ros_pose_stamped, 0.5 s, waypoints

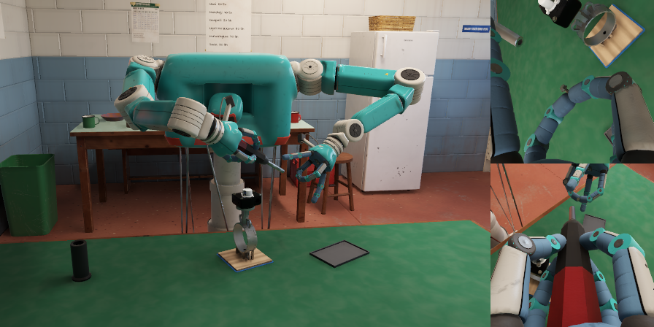R 481 35 327, -56 67 -49, 81 31 -50, 21, tips 0 -17 123, 18 0 122, 0 18 123, -16 0 123. L 373 189 216, 40 -72 -58, -91 -37 -16, 0, tips 0 5 111, 85 0 118, 0 -5 111, -75 0 122. Base. Camera 1522 -62 587, -96 8 -27, 8 100 1
right_pose: {position: {x: 0.4813, y: 0.0345, z: 0.3269}, orientation: {x: -0.585, y: -0.635, z: -0.066, w: 0.501}}
right_gripper: {position: 0.0211}
right_thumb: {thumb_x: 0.0000, thumb_y: -0.0169, thumb_z: 0.1226}
right_index: {index_x: 0.0180, index_y: 0.0000, index_z: 0.1224}
right_middle: {middle_x: 0.0000, middle_y: 0.0176, middle_z: 0.1226}
right_ring: {ring_x: -0.0164, ring_y: 0.0000, ring_z: 0.1228}
left_pose: {position: {x: 0.3735, y: 0.1893, z: 0.2159}, orientation: {x: 0.716, y: -0.524, z: 0.418, w: 0.194}}
left_gripper: {position: 0.0000}
left_thumb: {thumb_x: 0.0000, thumb_y: 0.0049, thumb_z: 0.1111}
left_index: {index_x: 0.0845, index_y: 0.0000, index_z: 0.1179}
left_middle: {middle_x: 0.0000, middle_y: -0.0055, middle_z: 0.1113}
left_ring: {ring_x: -0.0754, ring_y: 0.0000, ring_z: 0.1220}
base: {forward: 0.0000, left: 0.0000, turn_left: 0.000}

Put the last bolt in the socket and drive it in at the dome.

right_pose: {position: {x: 0.4744, y: 0.0470, z: 0.3336}, orientation: {x: -0.623, y: -0.615, z: -0.046, w: 0.481}}
right_gripper: {position: 0.0062}
right_thumb: {thumb_x: 0.0000, thumb_y: 0.0024, thumb_z: 0.1113}
right_index: {index_x: -0.0109, index_y: 0.0070, index_z: 0.1035}
right_middle: {middle_x: 0.0010, middle_y: -0.0134, middle_z: 0.1016}
right_ring: {ring_x: 0.0106, ring_y: 0.0080, ring_z: 0.1047}
left_pose: {position: {x: 0.3732, y: 0.1895, z: 0.2159}, orientation: {x: 0.716, y: -0.524, z: 0.418, w: 0.194}}
left_thumb: {thumb_x: 0.0000, thumb_y: -0.0026, thumb_z: 0.1048}
left_index: {index_x: 0.0847, index_y: 0.0000, index_z: 0.1180}
left_middle: {middle_x: 0.0000, middle_y: 0.0075, middle_z: 0.0993}
left_ring: {ring_x: -0.0756, ring_y: 0.0000, ring_z: 0.1218}
base: {forward: 0.0001, left: 0.0000, turn_left: 0.000}
